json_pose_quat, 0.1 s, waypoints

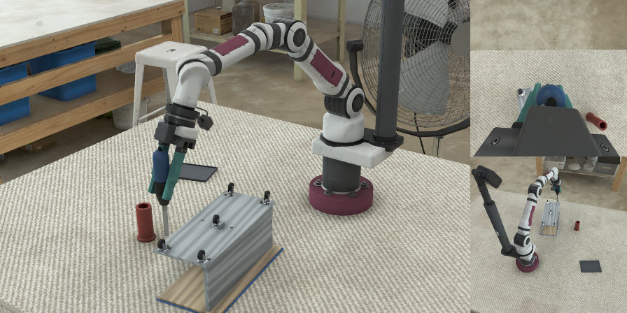R 597 -73 261, 43 -5 -90, -11 -99 0, 32. Camera 1475 824 887, -71 -57 -41, -61 79 -3
{"arm": {"position": [0.597, -0.073, 0.261], "rotation": [0.013, 0.974, -0.054, 0.220], "gripper": 0.032}}

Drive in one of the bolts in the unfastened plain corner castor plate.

{"arm": {"position": [0.598, -0.078, 0.260], "rotation": [0.011, 0.974, -0.051, 0.218], "gripper": 0.000}}
